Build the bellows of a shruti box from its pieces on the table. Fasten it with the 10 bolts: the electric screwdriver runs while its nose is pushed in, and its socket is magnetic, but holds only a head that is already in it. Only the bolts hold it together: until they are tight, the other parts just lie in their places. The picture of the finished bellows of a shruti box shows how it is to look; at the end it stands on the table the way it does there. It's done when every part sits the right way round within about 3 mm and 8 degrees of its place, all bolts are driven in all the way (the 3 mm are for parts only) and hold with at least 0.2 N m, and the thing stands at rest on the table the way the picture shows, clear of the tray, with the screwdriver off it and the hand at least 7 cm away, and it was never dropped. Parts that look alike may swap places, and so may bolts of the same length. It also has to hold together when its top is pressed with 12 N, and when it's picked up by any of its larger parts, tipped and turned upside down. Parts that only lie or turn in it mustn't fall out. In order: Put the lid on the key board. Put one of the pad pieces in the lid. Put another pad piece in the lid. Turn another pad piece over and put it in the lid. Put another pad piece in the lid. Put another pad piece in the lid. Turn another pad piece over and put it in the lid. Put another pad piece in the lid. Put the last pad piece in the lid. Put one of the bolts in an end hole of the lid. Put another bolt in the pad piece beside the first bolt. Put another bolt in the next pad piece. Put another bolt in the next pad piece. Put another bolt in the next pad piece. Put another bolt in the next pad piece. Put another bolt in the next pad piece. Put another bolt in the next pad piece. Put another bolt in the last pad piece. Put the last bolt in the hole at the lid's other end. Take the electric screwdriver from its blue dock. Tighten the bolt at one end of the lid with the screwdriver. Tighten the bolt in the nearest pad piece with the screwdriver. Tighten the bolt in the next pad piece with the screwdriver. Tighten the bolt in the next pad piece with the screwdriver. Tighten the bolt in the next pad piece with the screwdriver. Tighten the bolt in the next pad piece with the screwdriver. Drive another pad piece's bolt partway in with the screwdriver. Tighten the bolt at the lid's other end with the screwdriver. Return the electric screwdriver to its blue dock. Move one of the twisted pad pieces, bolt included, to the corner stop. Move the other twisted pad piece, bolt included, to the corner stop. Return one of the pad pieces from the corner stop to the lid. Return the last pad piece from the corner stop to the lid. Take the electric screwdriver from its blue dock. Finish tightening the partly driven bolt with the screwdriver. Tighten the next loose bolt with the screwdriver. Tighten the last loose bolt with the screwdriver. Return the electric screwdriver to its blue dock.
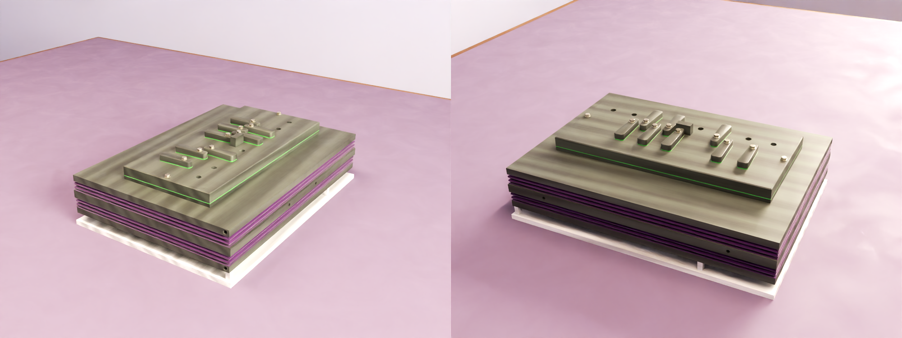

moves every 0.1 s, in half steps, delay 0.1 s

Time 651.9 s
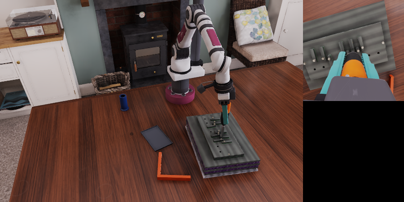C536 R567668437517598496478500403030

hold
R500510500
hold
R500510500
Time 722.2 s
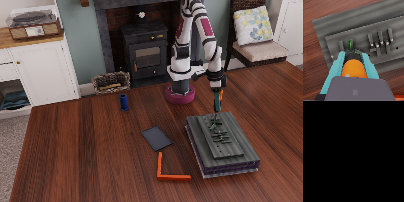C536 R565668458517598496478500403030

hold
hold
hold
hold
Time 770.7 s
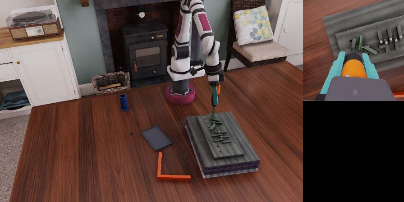C536 R564666466517599496478500403030

hold
hold
hold
hold
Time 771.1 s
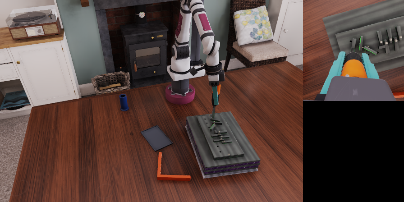C536 R564666466517599496478500403030

hold
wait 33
R500500500
R500502500
R500504500
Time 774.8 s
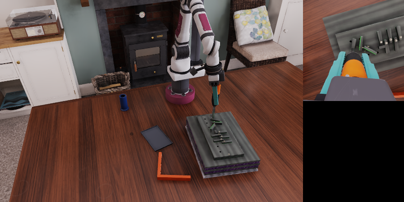C536 R564666466517599496478500403030

R500508500
R500510502
R500512502
R500512502
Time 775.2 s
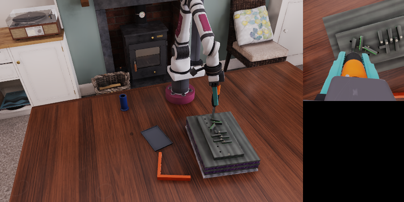C536 R564667466517598496478500403030

R500510500
R500512500
hold
hold
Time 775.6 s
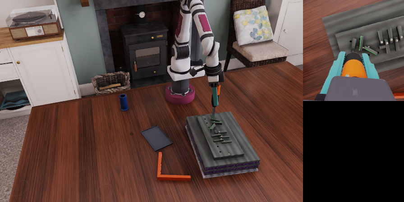C536 R564667466517598496478500403030

hold
hold
hold
hold
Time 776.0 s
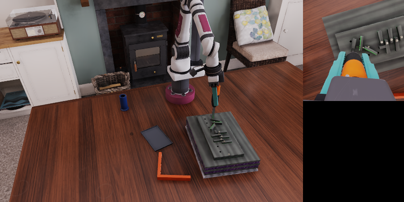C536 R564667466517598496478500403030

R500510498
hold
R500510500
hold
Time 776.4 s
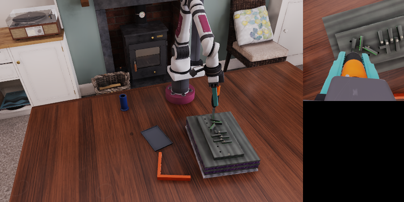C536 R564667466517598497478501403030

R502512500
hold
R500512500
R500510502
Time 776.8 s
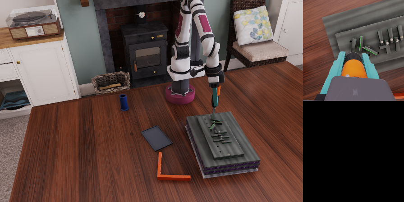C536 R564667466517599497478500403030

R502508502
R502504500
R502500500
R500498500
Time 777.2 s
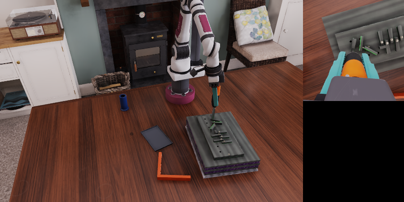C536 R564667466516599496478500403030

R500498500
R500498500
hold
hold
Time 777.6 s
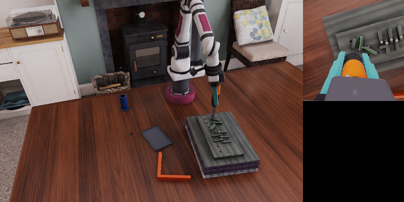C536 R564667466517599496478500403030

hold
hold
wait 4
R500496500
R500494500
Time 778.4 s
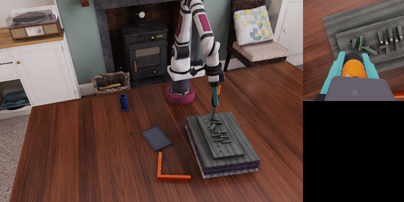C536 R564667466517599496478500403030

R500488500
R498484502
R497484507
R498484510
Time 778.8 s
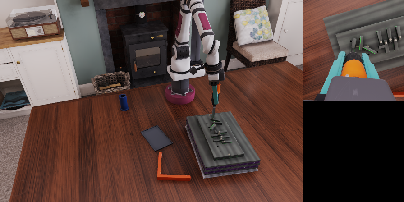C536 R564664466517598496478500403030

R497488519
R497494523
R499498516
R498500510
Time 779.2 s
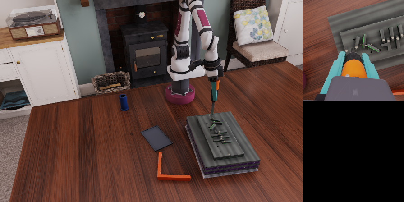C536 R563662470517598496478500403030

R499498504
R500498502
hold
hold
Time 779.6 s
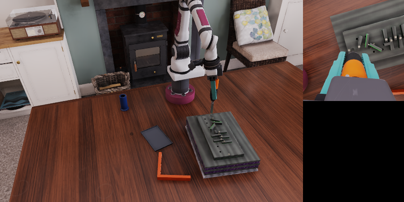C536 R563662471517598496478500403030

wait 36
R498500502
R497504505
R497508509
R496512515
R496512515
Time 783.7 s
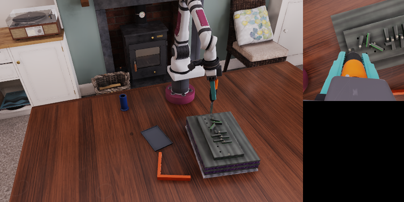C536 R562664473517598496478500403030

R499510508
R500506502
R500504500
R500504500
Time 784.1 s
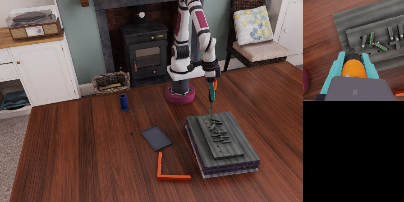C536 R562666474517598496478500403030

R500504500
R500502500
hold
R500500500
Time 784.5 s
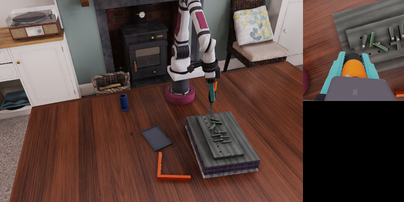C536 R562667474517598496478500403030

hold
hold
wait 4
R500498500
R500496500
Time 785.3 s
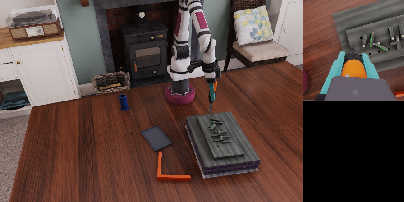C536 R562667474517598496478500403030

R500494500
hold
R498498500
hold
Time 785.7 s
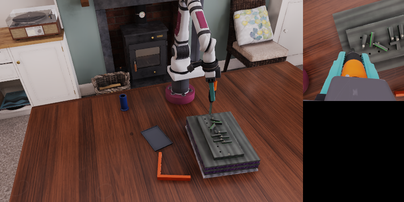C536 R562667474517598496478500403030

R500500500
R500502500
R500502502
R498502502
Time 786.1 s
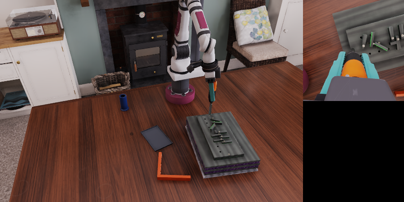C536 R562667474517598496478500403030

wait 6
R500500500
hold
R500502500
R500504500
R500506500
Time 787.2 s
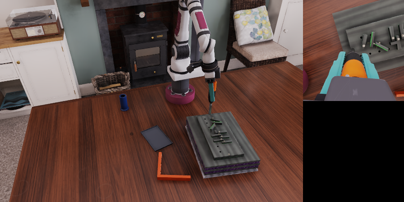C536 R562667474517598496478500403030

R500508502
hold
hold
hold
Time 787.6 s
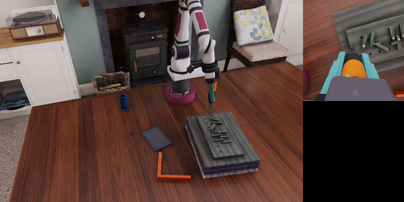C536 R562668475517598496478500403029

R498500502
R498498502
R498498500
R500496500
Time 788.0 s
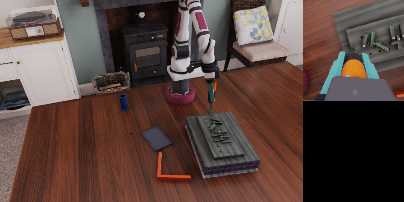C536 R562668475517598496478500403030

hold
hold
hold
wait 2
R500500500
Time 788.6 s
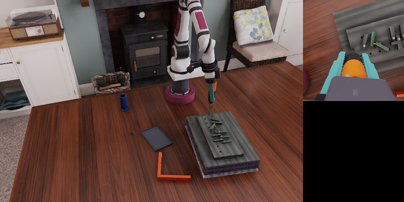C536 R562668475517598496478500403030

R500502500
R500504500
R500508500
R500512502
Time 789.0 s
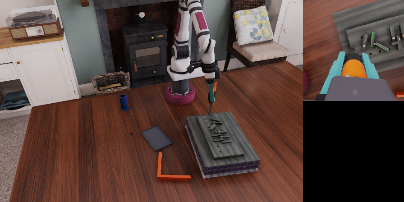C536 R562668475517598496478500403030

R500514502
hold
R500510500
hold
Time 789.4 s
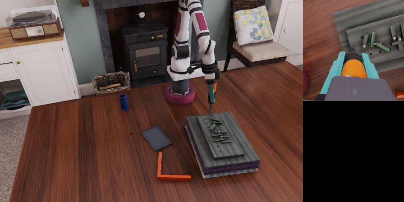C536 R562669475517598496478500403030

R500510500
hold
R502510500
R500510500
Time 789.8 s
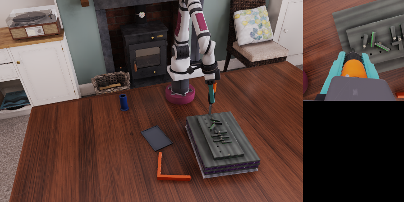C536 R562669474517599497478500403030

hold
hold
R500510500
hold
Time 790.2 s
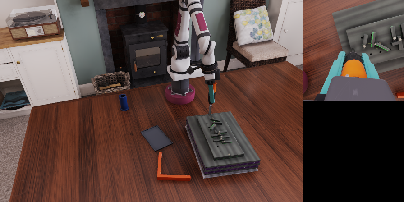C536 R562669474517598497478501403030

R500512502
hold
hold
hold
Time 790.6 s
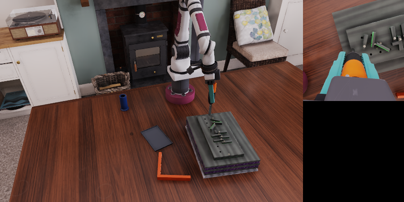C536 R562669475517598496478500403030

hold
R500512500
hold
hold
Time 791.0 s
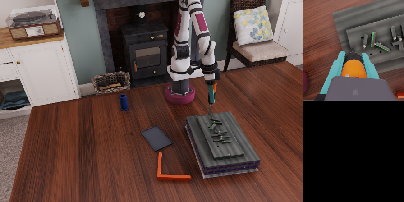C536 R562670475517598497478500403030

R502512500
hold
hold
hold
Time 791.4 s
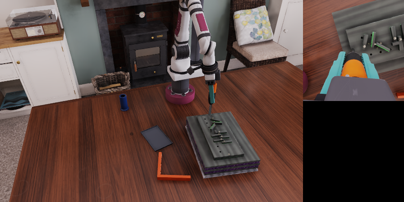C536 R562670474517599497478501403030

R500510500
hold
R500510500
hold
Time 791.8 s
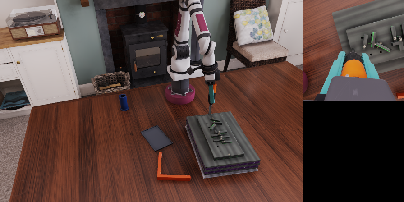C536 R562670474517599497478501403030

hold
hold
hold
R498510500
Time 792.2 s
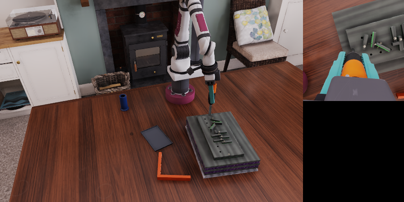C536 R562670474517598497478501403030

hold
R498510500
hold
R500512500
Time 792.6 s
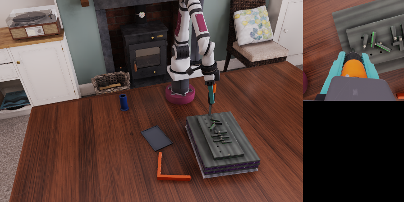C536 R562670474518598497478501403030

hold
hold
hold
R500510502
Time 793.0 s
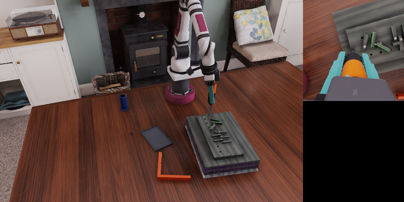C536 R562670474517598497478501403030

hold
R500510500
R498512500
hold
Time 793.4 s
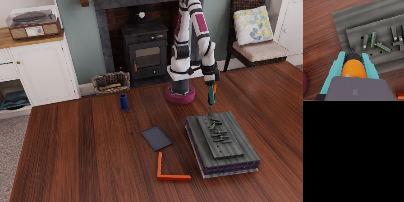C536 R562670475518598496478500403030

hold
R500512502
hold
hold
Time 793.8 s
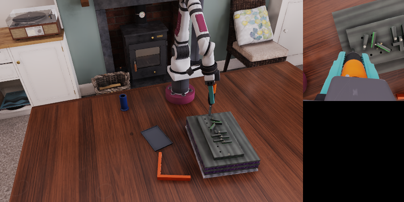C536 R562670475517598496478500402030

hold
R500510500
R500508500
R500504502
